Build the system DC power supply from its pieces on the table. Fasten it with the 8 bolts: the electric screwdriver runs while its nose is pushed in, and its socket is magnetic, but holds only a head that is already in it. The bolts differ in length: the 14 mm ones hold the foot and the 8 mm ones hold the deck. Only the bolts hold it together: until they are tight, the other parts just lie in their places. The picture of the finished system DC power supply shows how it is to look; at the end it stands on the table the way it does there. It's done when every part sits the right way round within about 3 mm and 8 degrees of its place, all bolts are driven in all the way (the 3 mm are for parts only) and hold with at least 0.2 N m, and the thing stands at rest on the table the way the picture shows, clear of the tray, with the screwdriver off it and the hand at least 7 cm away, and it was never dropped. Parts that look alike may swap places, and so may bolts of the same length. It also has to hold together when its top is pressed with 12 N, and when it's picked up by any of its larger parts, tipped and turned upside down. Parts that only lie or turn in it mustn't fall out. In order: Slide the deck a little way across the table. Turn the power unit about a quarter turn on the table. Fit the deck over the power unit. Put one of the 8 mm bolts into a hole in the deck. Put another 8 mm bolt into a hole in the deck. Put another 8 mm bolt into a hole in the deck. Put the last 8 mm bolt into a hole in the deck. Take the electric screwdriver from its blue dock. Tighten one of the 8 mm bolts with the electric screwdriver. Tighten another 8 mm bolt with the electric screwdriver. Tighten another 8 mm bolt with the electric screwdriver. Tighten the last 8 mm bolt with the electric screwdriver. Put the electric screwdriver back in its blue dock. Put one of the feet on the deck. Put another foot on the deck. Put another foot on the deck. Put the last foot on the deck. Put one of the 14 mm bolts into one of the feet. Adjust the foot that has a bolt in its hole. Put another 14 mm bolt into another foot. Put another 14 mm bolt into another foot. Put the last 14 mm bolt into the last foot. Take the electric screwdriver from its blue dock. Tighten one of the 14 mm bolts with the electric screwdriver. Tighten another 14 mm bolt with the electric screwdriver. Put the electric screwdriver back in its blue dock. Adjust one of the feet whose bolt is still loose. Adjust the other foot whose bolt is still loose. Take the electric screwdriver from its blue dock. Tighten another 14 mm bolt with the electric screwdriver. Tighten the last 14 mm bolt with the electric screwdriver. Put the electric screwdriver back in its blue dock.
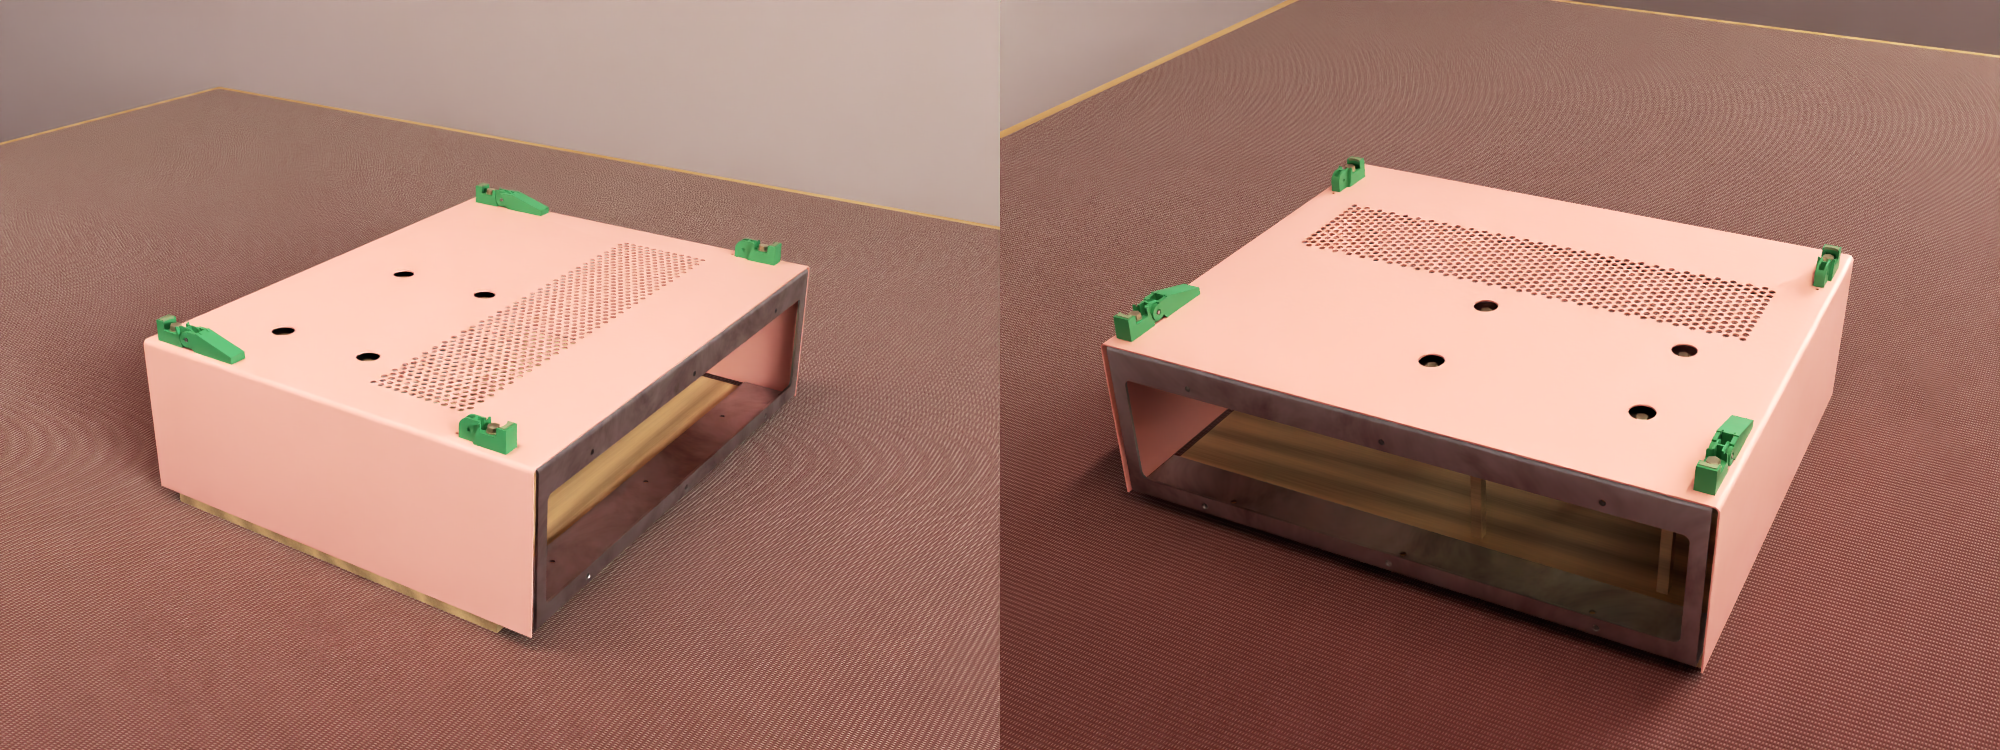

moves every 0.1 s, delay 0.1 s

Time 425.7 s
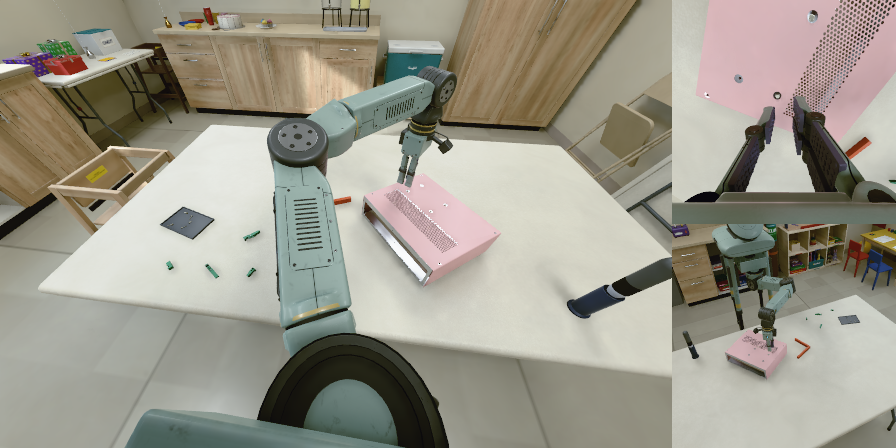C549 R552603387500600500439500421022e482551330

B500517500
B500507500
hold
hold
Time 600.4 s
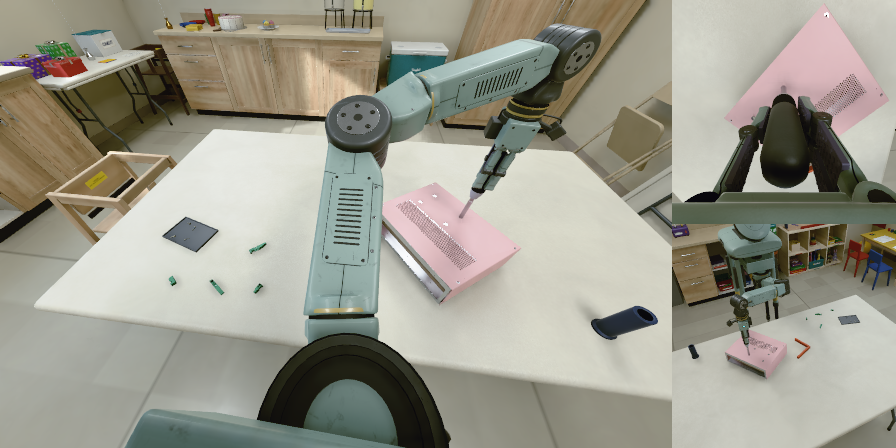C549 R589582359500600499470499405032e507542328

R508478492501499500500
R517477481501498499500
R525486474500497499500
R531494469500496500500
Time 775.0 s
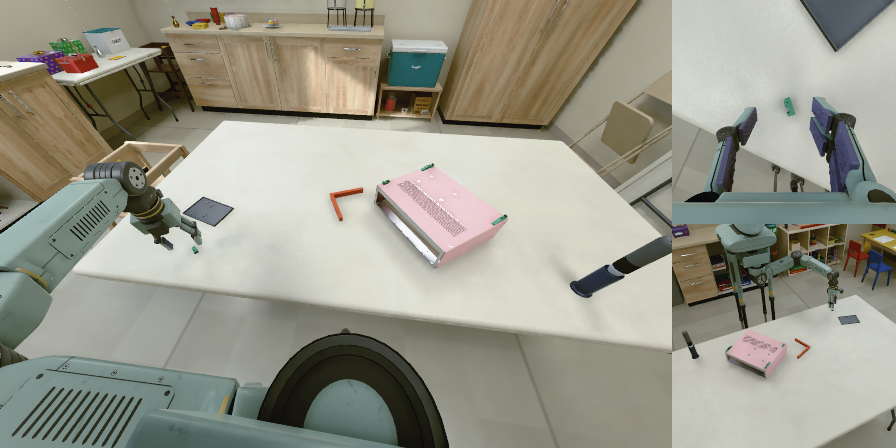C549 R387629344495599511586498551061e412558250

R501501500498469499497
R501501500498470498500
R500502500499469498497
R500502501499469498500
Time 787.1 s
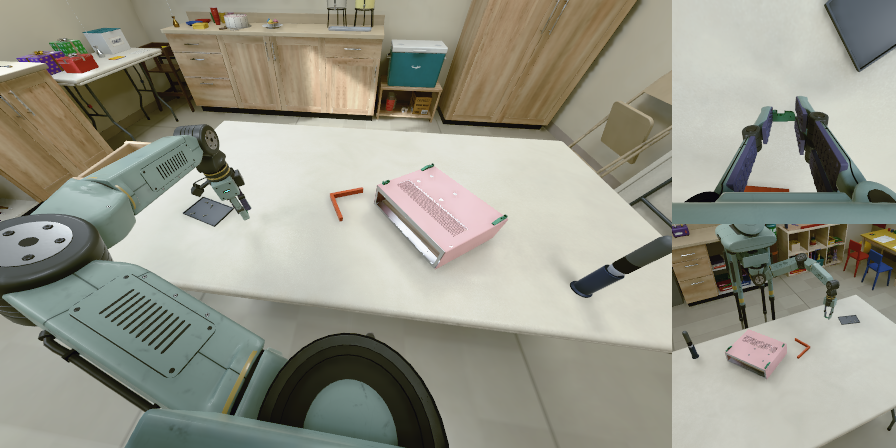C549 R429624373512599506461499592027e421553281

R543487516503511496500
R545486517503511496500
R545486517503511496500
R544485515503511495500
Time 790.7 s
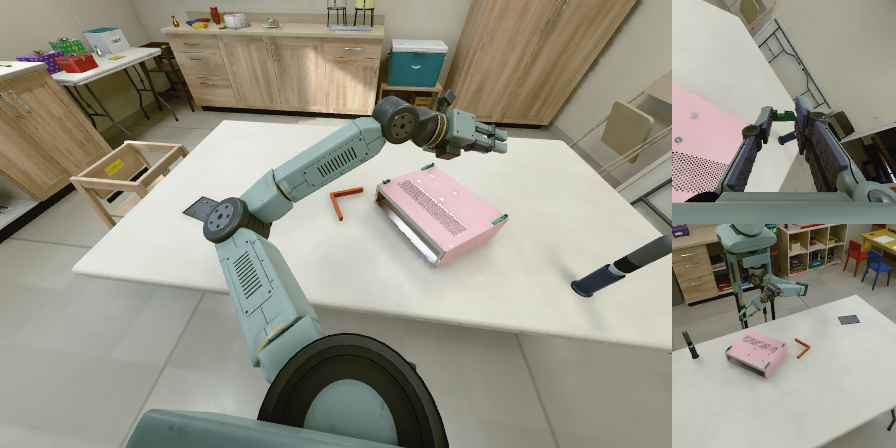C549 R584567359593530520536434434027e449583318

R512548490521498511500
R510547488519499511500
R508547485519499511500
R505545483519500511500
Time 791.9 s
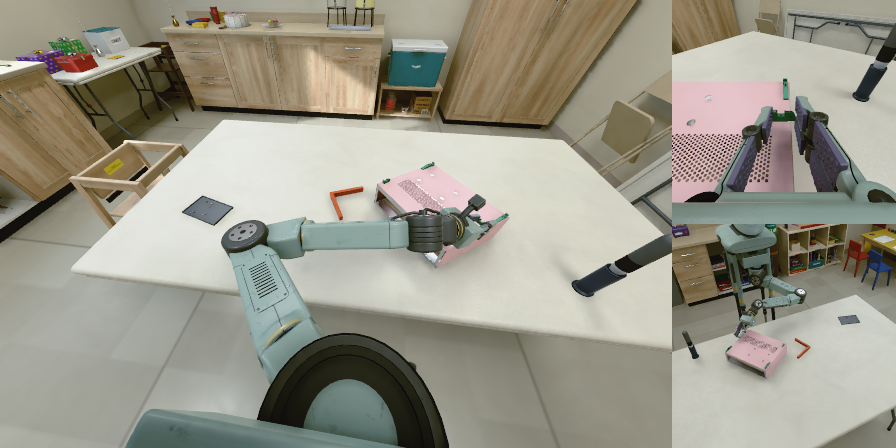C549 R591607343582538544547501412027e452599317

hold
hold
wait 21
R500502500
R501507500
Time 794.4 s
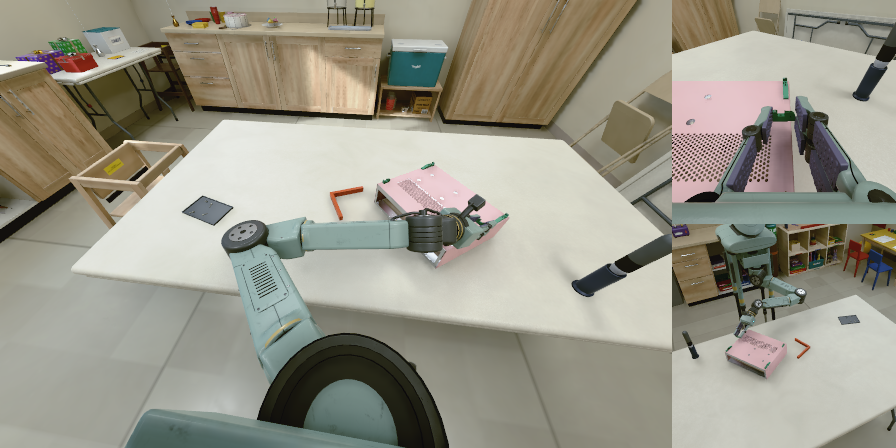C549 R591608343582538544547501412027e452599317

R501510501
R501511501
R500510500
R500508500
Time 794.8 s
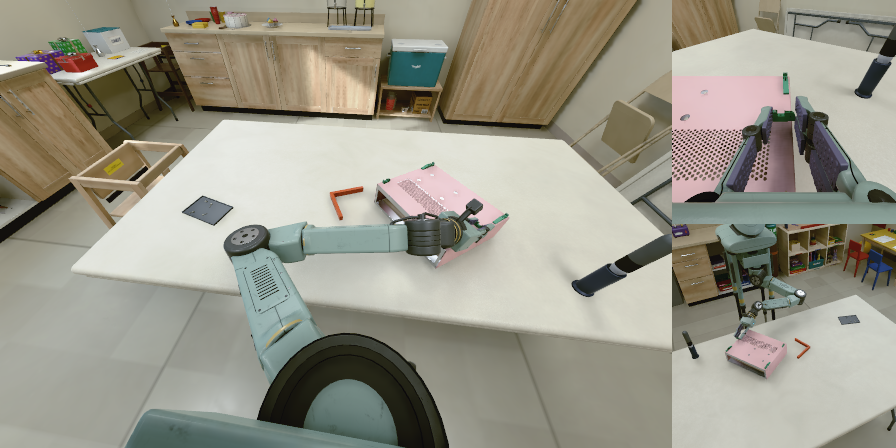C549 R591612343582538544547500412027e452603316

R500505500500500500514
R500502500500500500510
hold
hold
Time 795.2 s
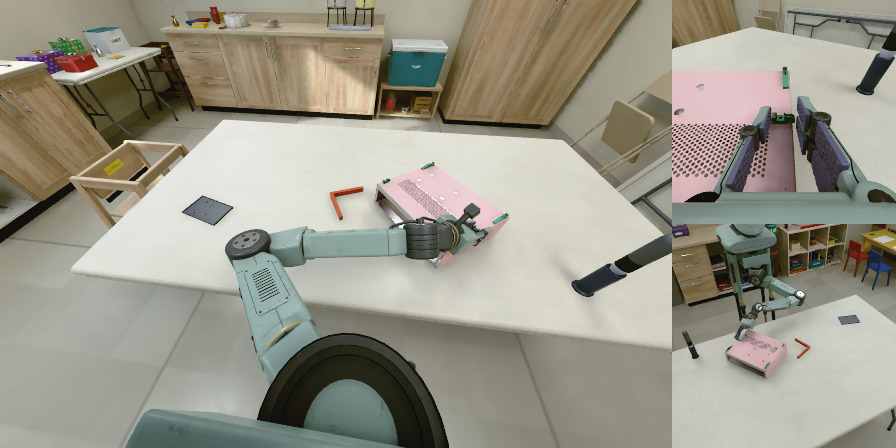C549 R591614343582538544547501412037e452604315

hold
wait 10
R499497499
R498491498500501500500
R498489498499505504503
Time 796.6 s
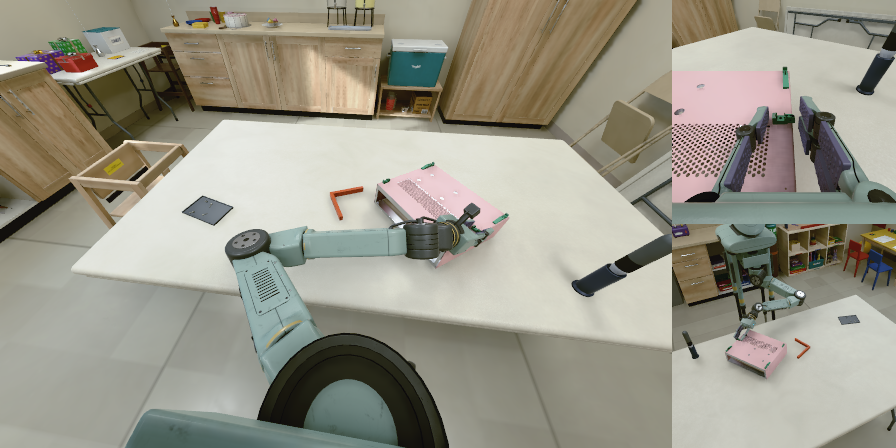C549 R591613343582538543547501412037e451603315

R499490499499512510500e494432513
R500494499499517514500e498418512
R501496499499519515495e506424509
R502498500498520516493e513448508
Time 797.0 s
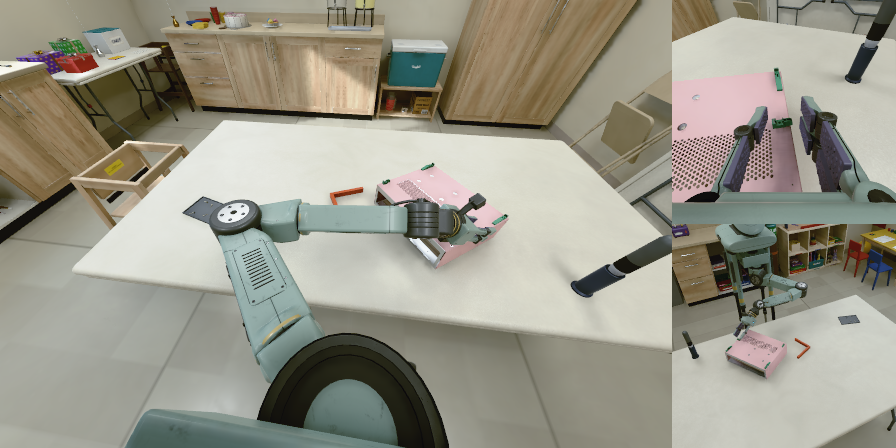C549 R591611342582551527528505404040e451575320

R502498501498521517500e520472509
R503497499499523518500
R503497498500524519500
R503498498501525519500
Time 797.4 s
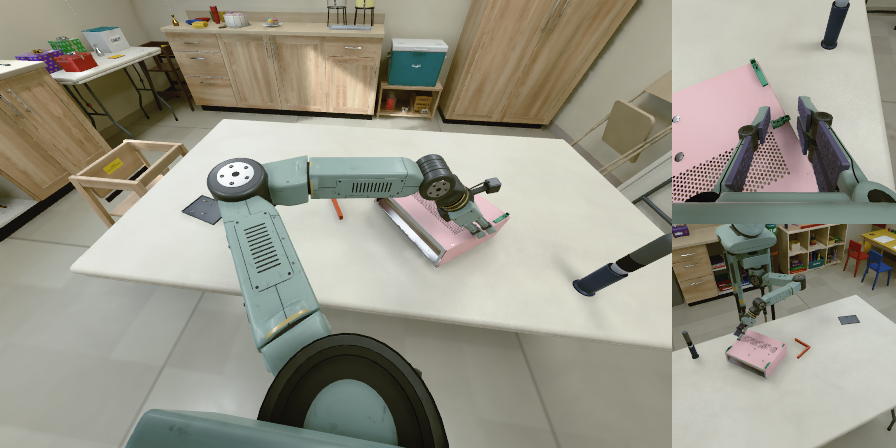C549 R592607343570572501495507400033e462563325

R502499499503525519500
R502499500506525519497
R502499501508524518500
R502500502510524517500
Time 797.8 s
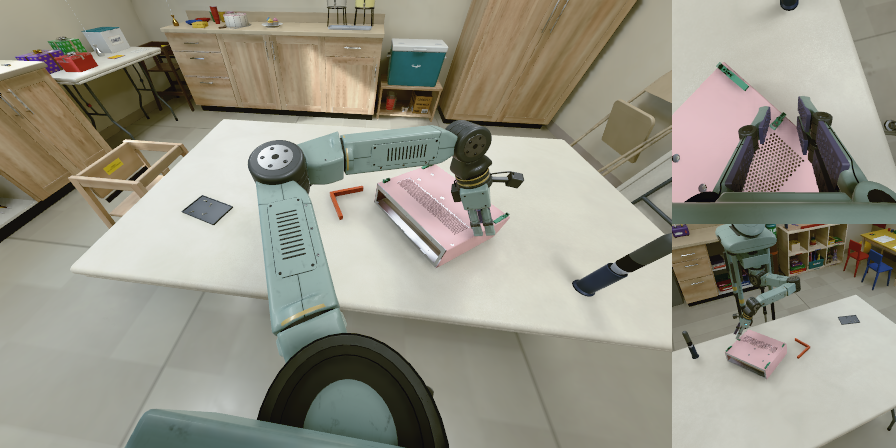C549 R593607342544588485456506410030e480557331

R502500502511524516500
R502499502512523516500
R502498502513523515500
R502499502512522514503
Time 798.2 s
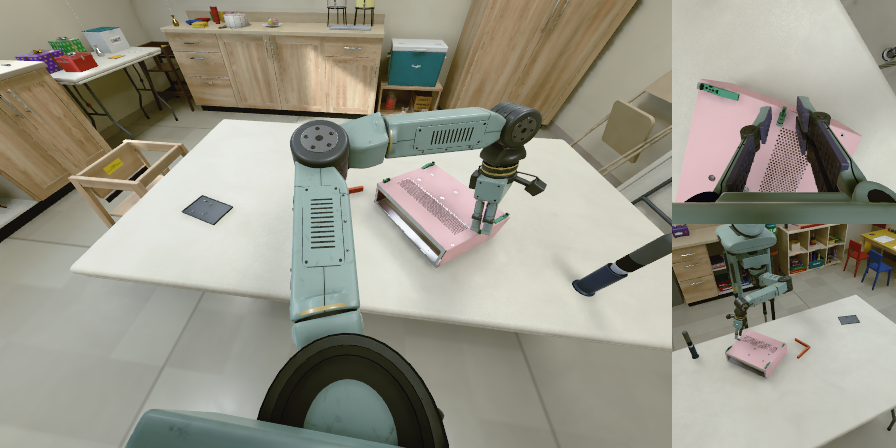C549 R594606343516598489425505434030e497550331

R501499502509517511500
R501499502507512508500
R500499501504506504496
R500500500
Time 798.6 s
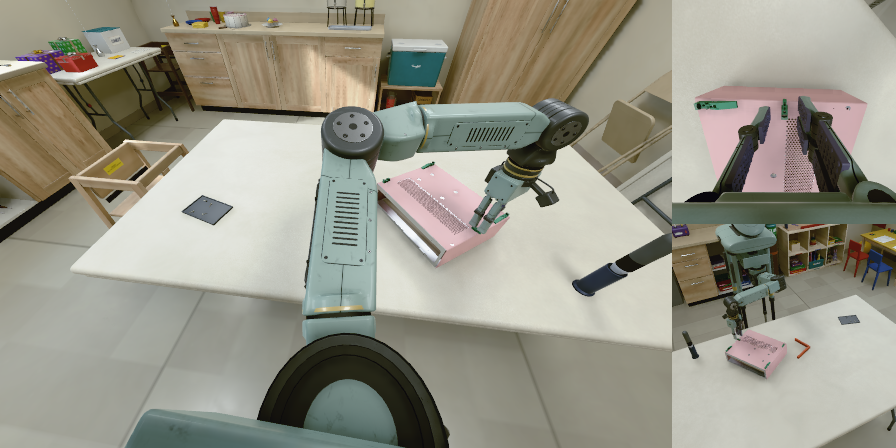C549 R594605344500600500412500453033e505546330

hold
hold
R500500500
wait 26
R500500500500500500493
R500503500500499500500
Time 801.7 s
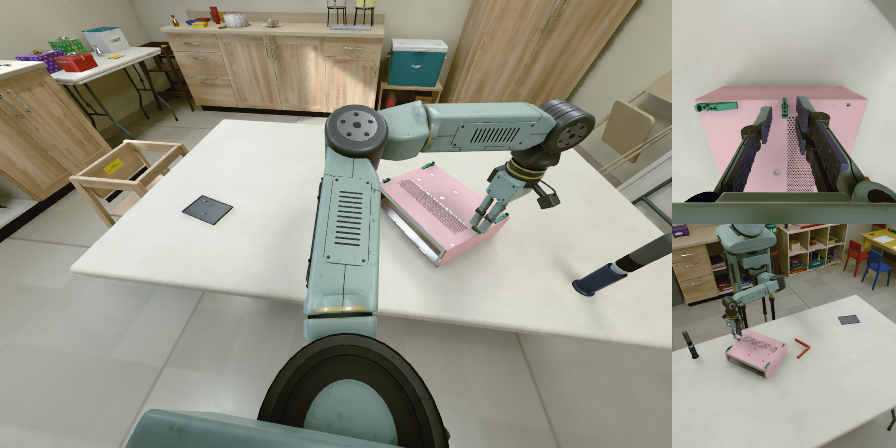C549 R594605344500600500411500454029e505546330

R499508500500498500491
R499511500
R499511500500499500500
R500510500500499500500
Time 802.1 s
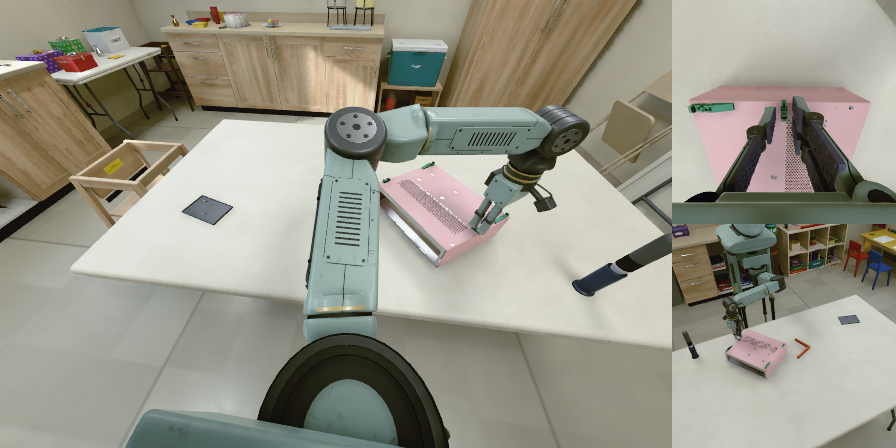C549 R594609344500600500412500452020e505548330

R500509501
R500506500
R500503500
hold
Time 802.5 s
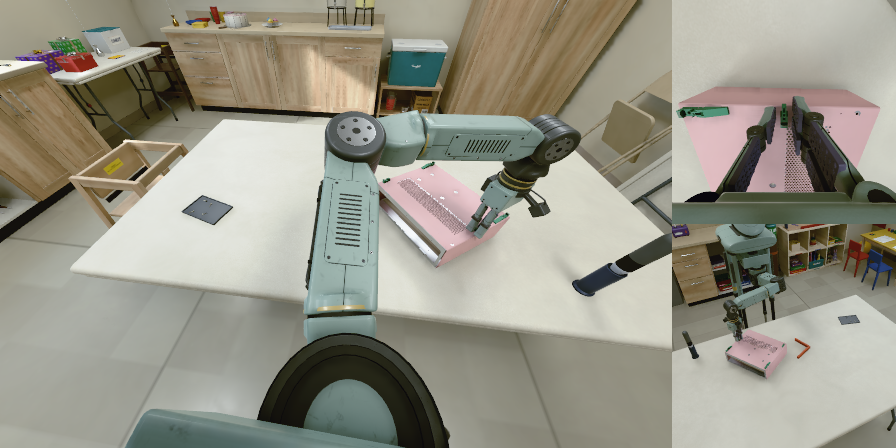C549 R594612344500600500413500451020e505549331

R500500500500500500488
hold
hold
hold
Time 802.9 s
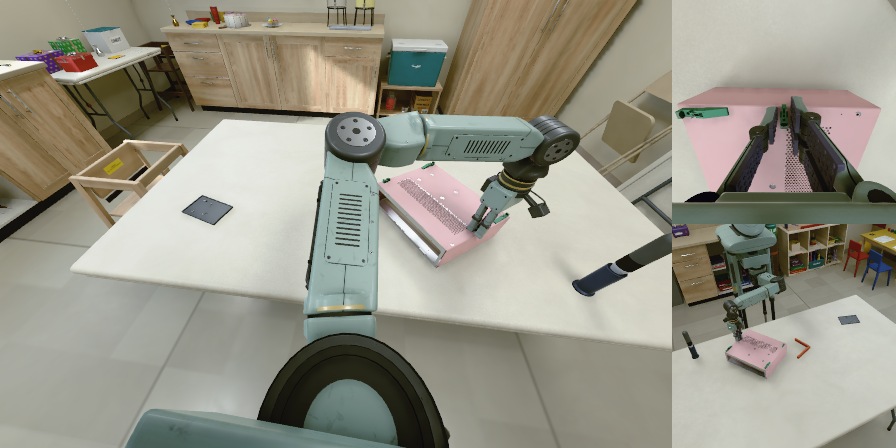C549 R594612344500600500413500451009e505549331

R500500500500500500497
hold
hold
hold
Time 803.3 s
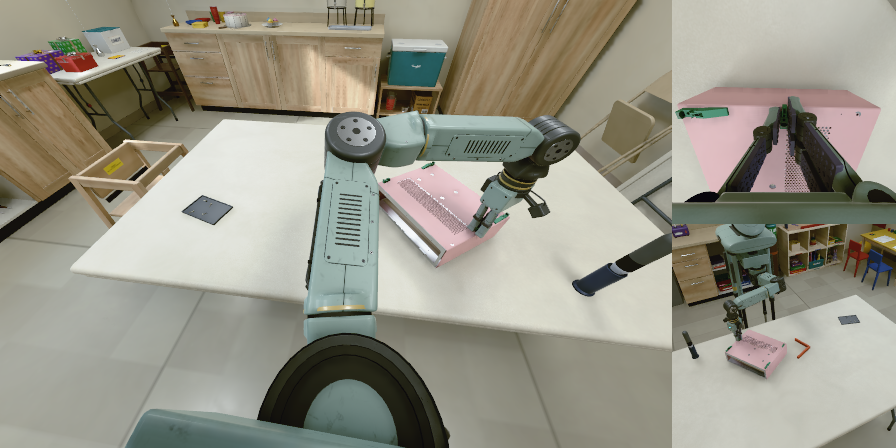C549 R594612344500600500413500451008e505549331

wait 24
R500497500
R500491500
R499481499500497500500
R497470499500491500500
R496461499500487500500e497485496
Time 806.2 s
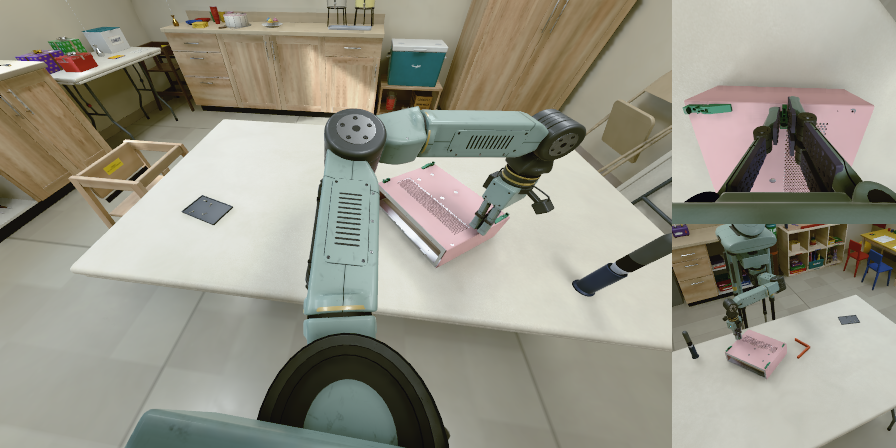C549 R594606344500600500414500448008e504545329

R496456498500484500500e498489497
R496456497500483500500
R495454498500482500500
R495452499500482501500
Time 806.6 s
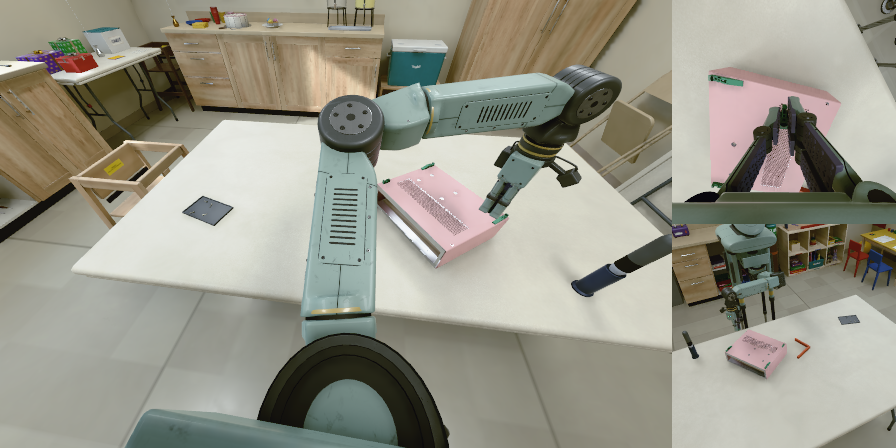C549 R592587343500600500430500429008e503538327

R495452498499482501500e505482491
R495453497500482500500e506489493
R495452497500481500500
R490457494500480500500
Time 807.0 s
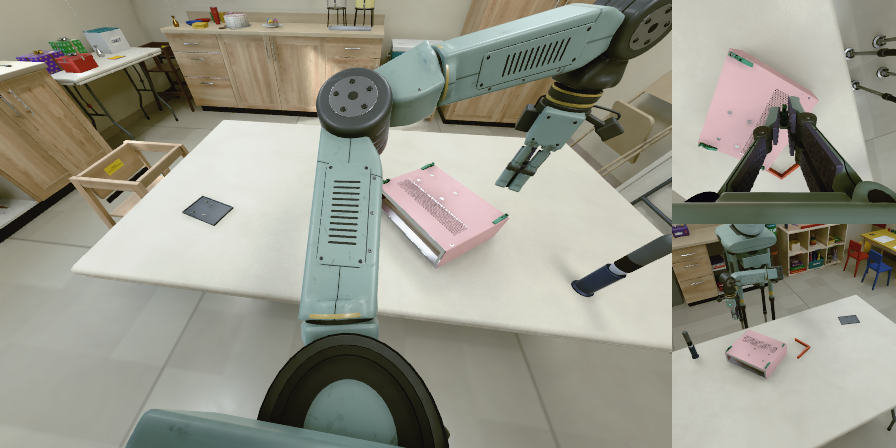C549 R589565342500600500453500412008e505530322

R482468488500479501500e489487494
R478491488500479501500e481501502
R482522492500479500500
R487543494499479500500
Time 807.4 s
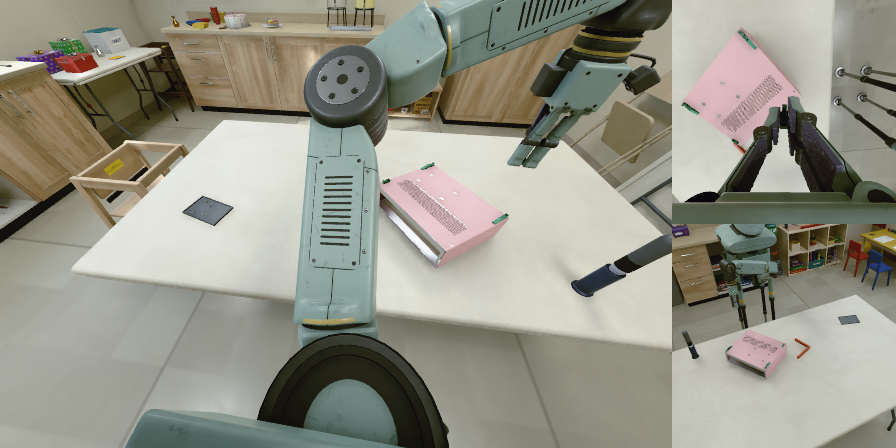C549 R582557338500600500483500401008e497529322

R492548495499481500500
R494548496500482500500e485520510
R494547497500482500500e488528513
R494548498499482500500
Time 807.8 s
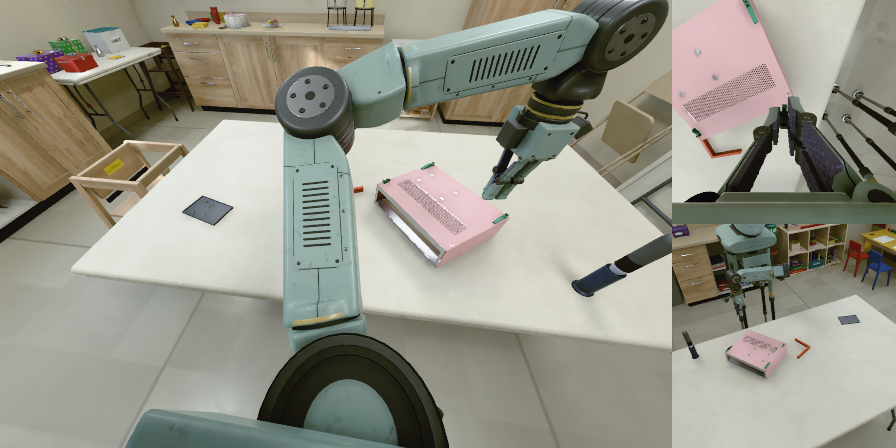C549 R578578336500600500513500401008e490538326

R495548498499482500500
R496544497500484500500
R497539497500486500500
R497531498500488500500
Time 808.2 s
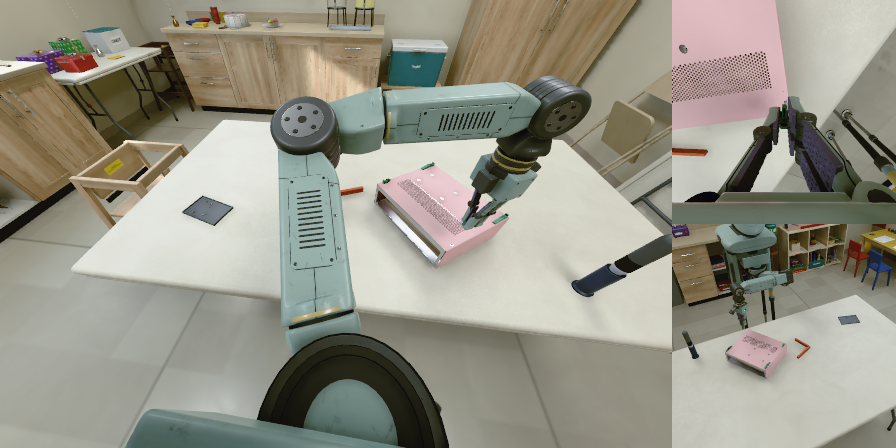C549 R576598334499600500538500408008e486544328

R497523498500492500500
R498513499500495499500
R499505500
R499501500500500500500
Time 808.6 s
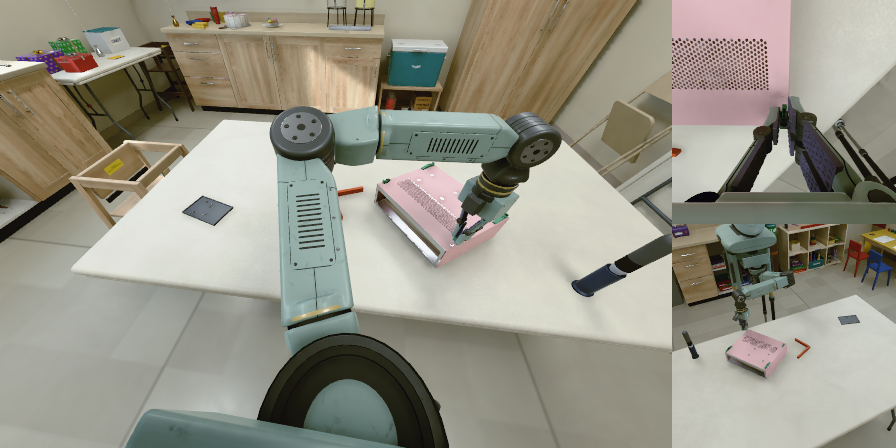C549 R575607334500600500549500413008e485547329

hold
hold
hold
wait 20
R500503500
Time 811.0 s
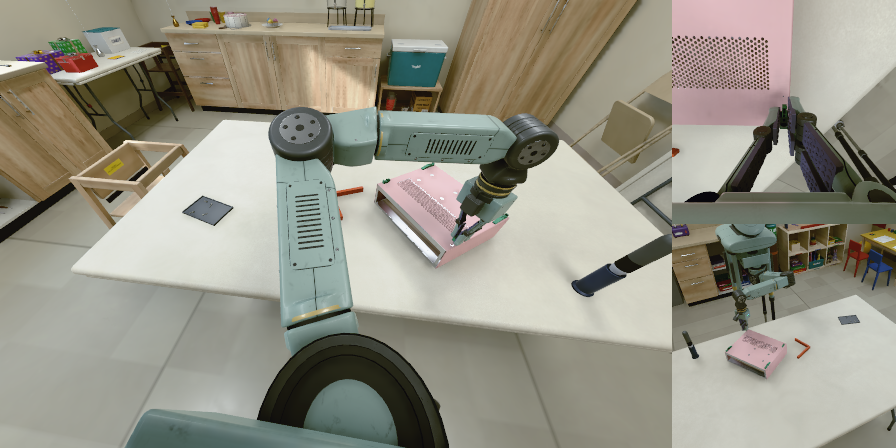C549 R575607334500600500548500412008e485547329

R500507501
R500510501
R500510501
R500508500
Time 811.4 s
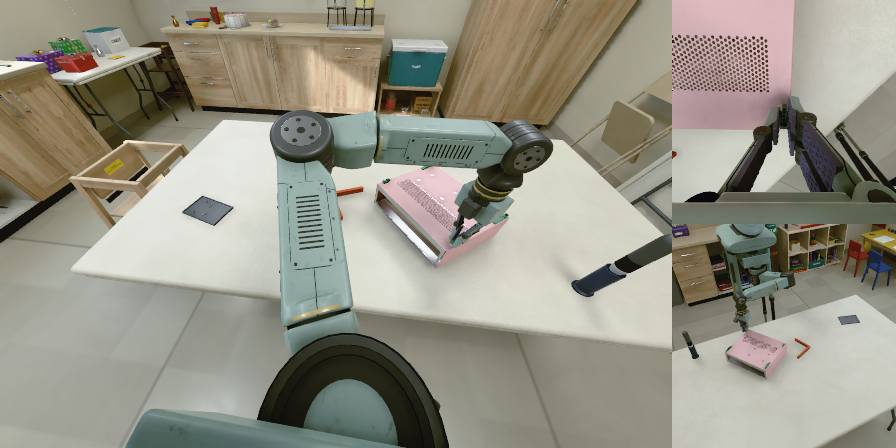C549 R575611334500600500548500412008e485548329

R500506500
R500504500
hold
hold
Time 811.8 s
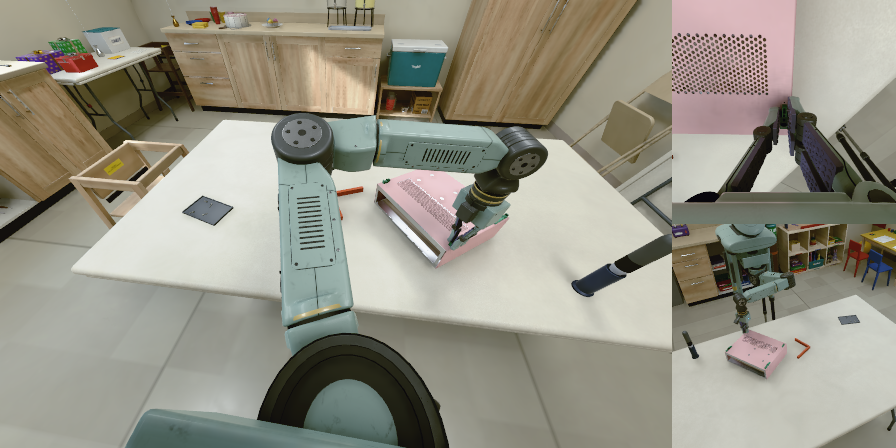C549 R575613334500600500548500412008e485549330

hold
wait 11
R500500500500500500509
hold
hold
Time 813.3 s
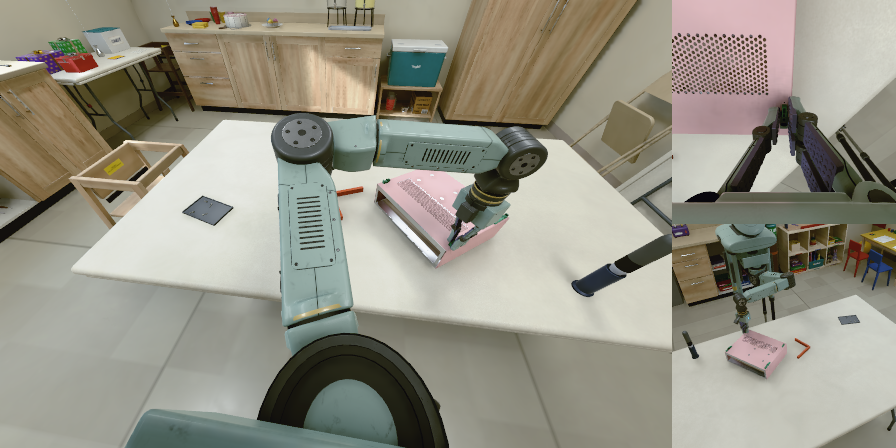C549 R575613334500600500548500412018e485549330

hold
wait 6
R500500500500500500505
R500497500
R500492500500500500508
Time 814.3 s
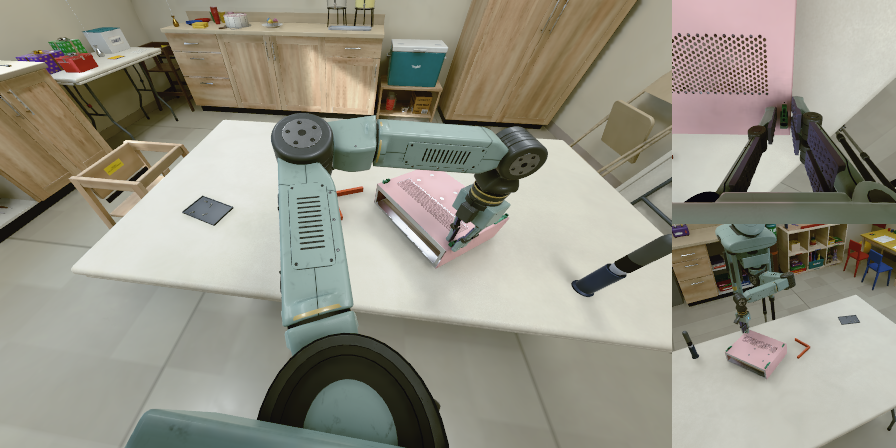C549 R575613334500600500548500412022e485549329

R500490500
R500491500
R500494500
hold
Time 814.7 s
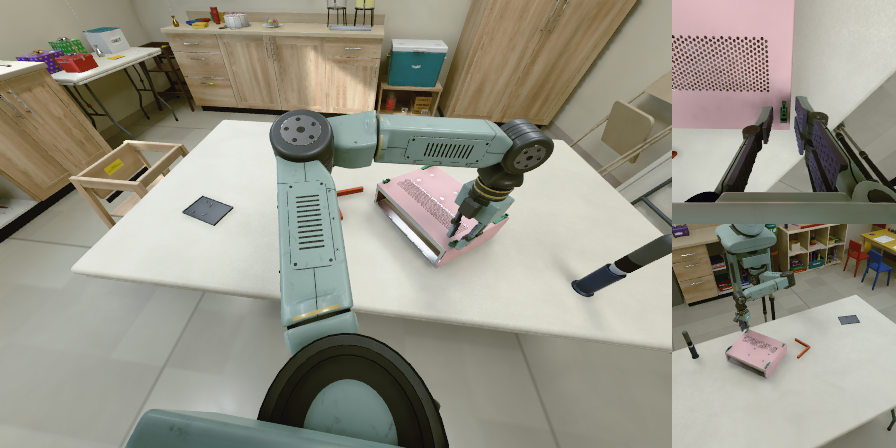C549 R575609334500600500548500412026e485547329

hold
hold
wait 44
R500496500
R500492500
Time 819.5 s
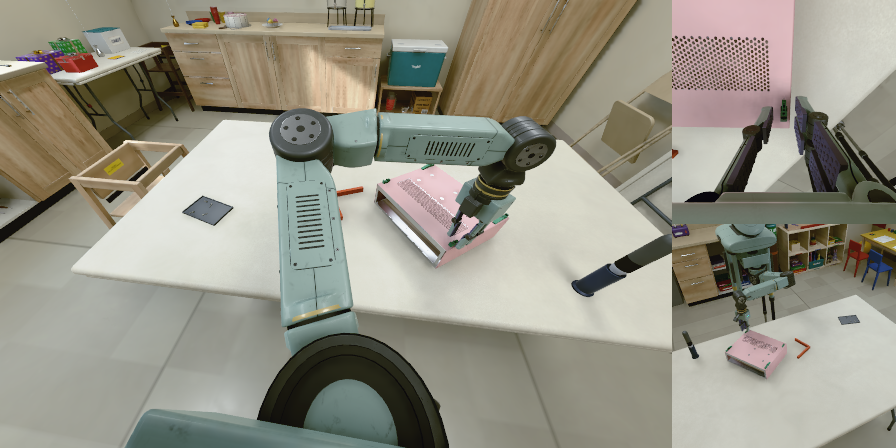C549 R575608334500600500548500412026e485547329

R500488500
R500486500
R500487500
R500491500
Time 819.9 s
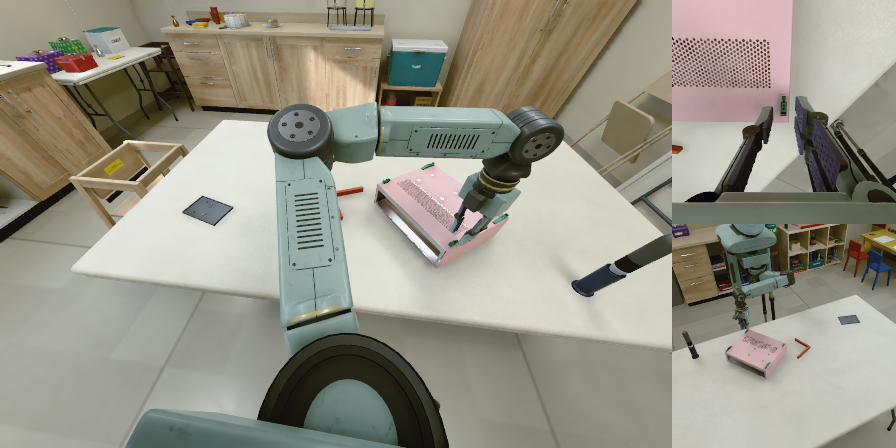C549 R575603334500600500548500412026e485544328

R500496500
hold
hold
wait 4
B500505500
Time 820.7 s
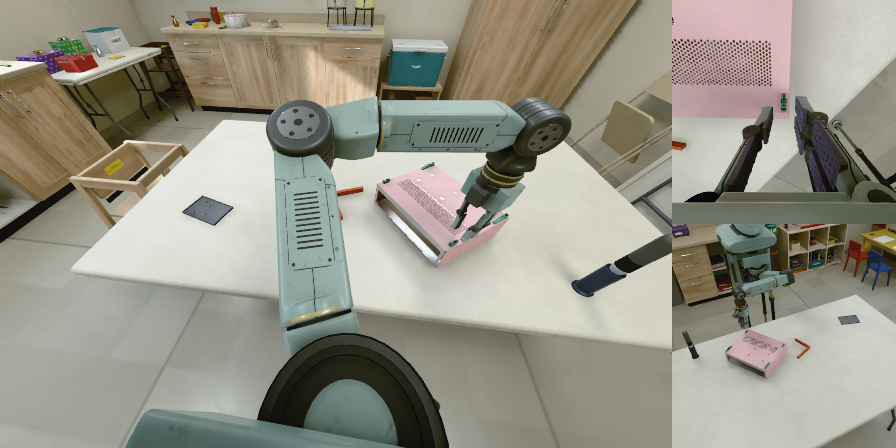C549 R575601334500600500548500412026e485544328

B500514500
B500523500
R498499500 B500527500
B500524499
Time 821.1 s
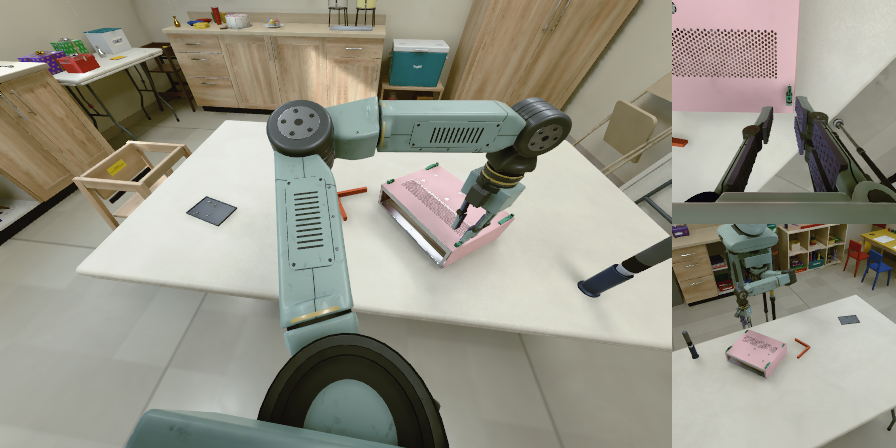C549 R575601334500600500548500412026e483544328

B500516499
hold
hold
hold
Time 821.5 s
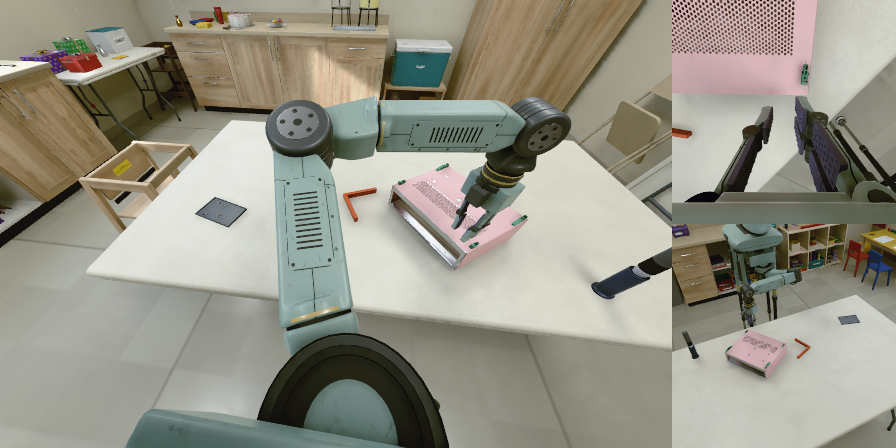C549 R575601334500600500548500412026e485544328

hold
hold
hold
hold
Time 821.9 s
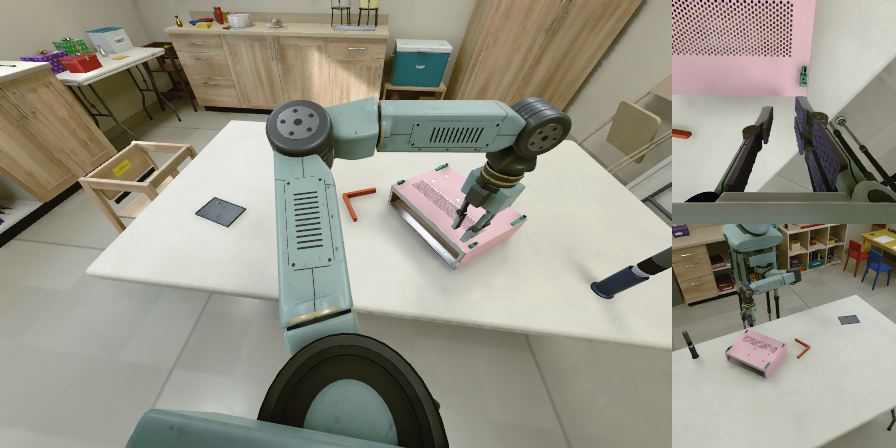C549 R575601334500600500548500412026e485544328

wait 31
R498499501500499500500
R492497503500496500500
R483495505500491500500
R472494507500486500500e474503495
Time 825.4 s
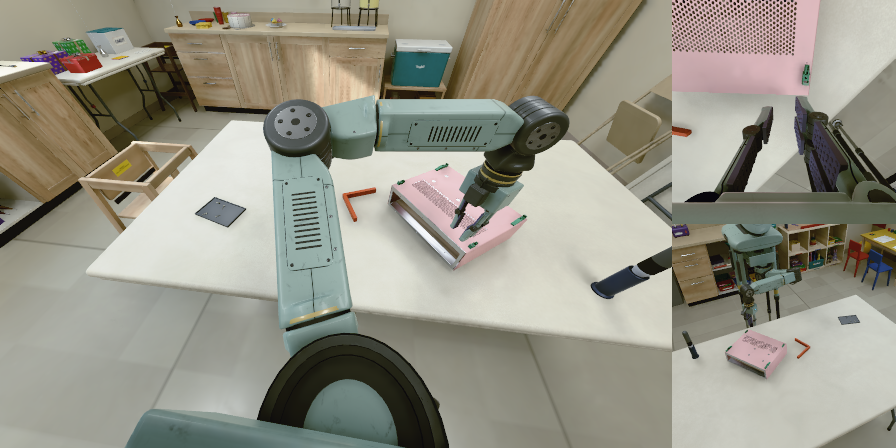C549 R572600335500600500552500415026e481543327

R463495510500482500500e466511495
R456497512500479500500
R453499512500477500500
R450500512500476501500
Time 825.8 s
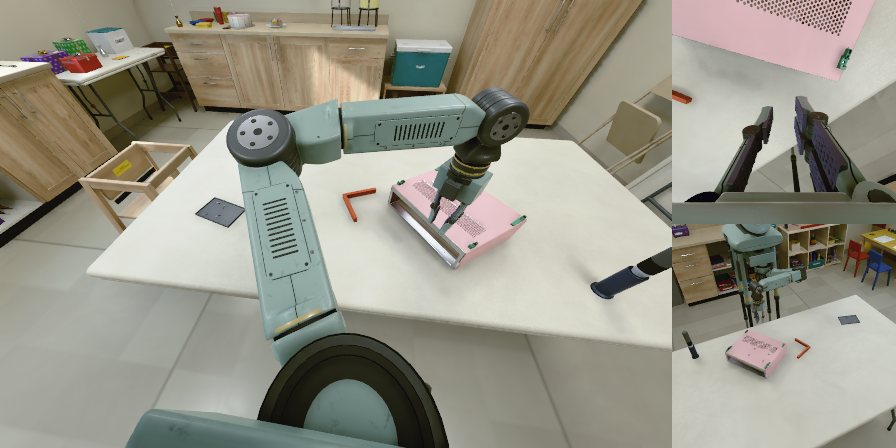C549 R555599339500600500574500433026e464545321

R449500513499477501500e460501478
R450500514499477500500
R452500514500477500504
R451499514500477501500
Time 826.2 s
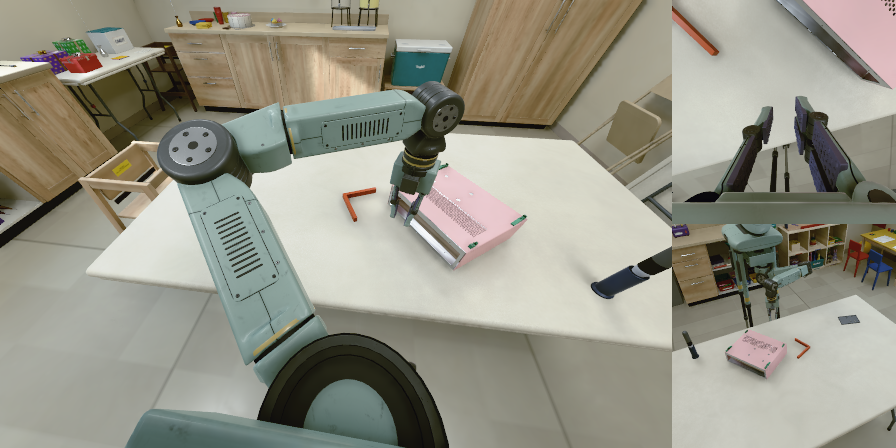C549 R533598345501600500593499464026e447545311

R451499513500477501500
R451500513500476501496
R452500512500477501500
R453500512500477500500
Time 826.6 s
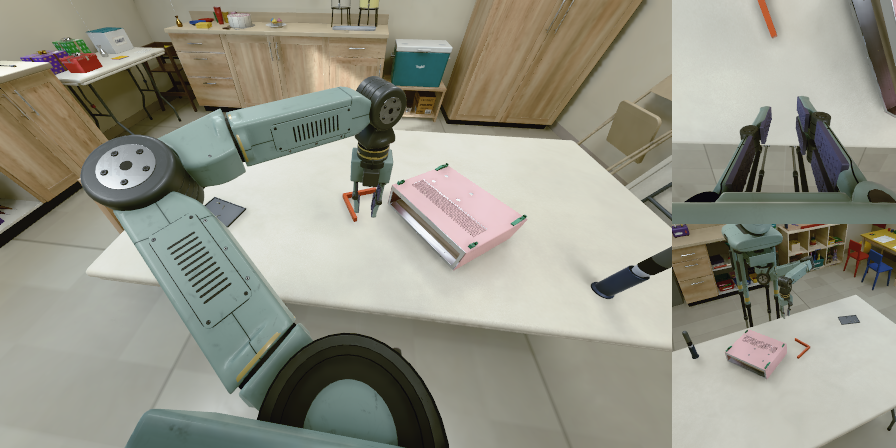C549 R511598351500600500600500500026e435544299

R453499512500477500500
R451498512500477501500
R451498512500477501500e486501480
R450500513500477500500
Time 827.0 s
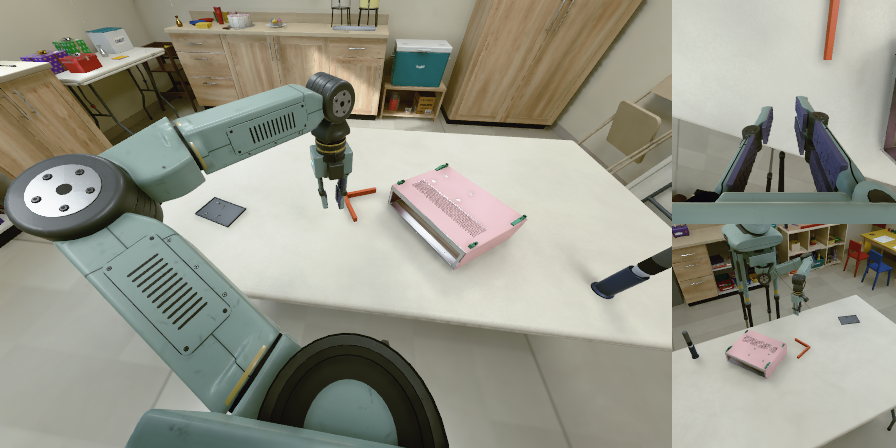C549 R489598356500600500594500535027e428544288

R451501513500477500504
R450501513500476501500
R453500512500477501500
R453500512500477501497
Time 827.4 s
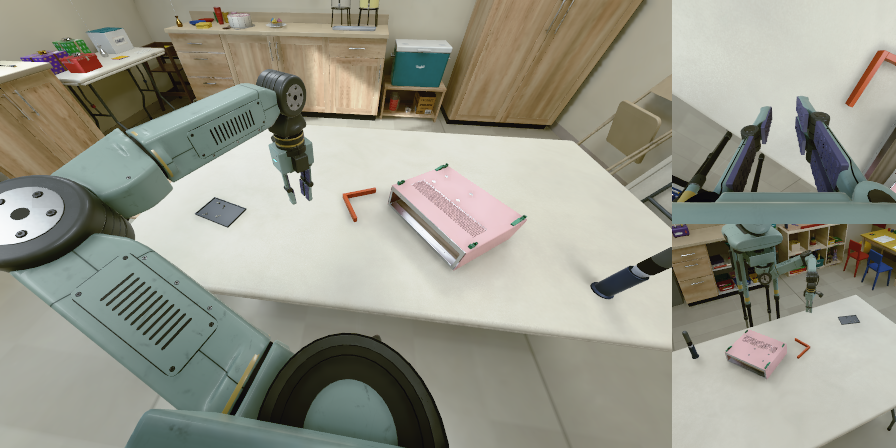C549 R468598361501600500575500566031e424545282

R452500512500477501500
R450500512500477501500
R451500512500478500500
R450500513501477500500
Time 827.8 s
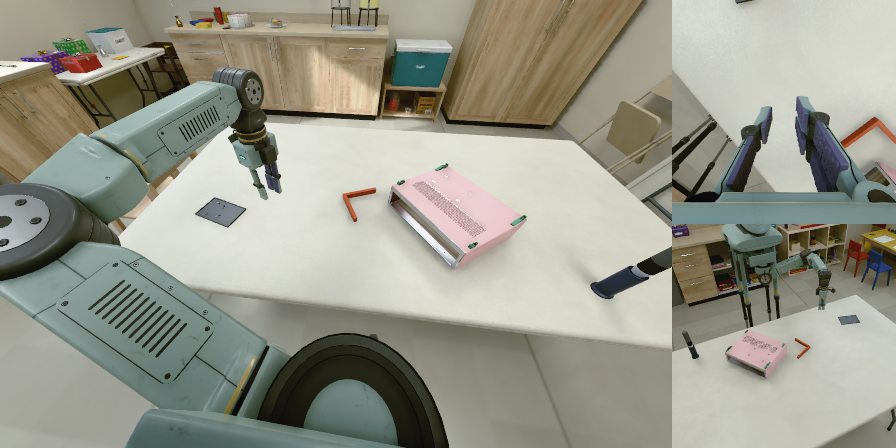C549 R446598367501600499548500588029e423545280

R451501513501477501500
R451501513500476501504
R453504513500476501500
R454510513501475501500
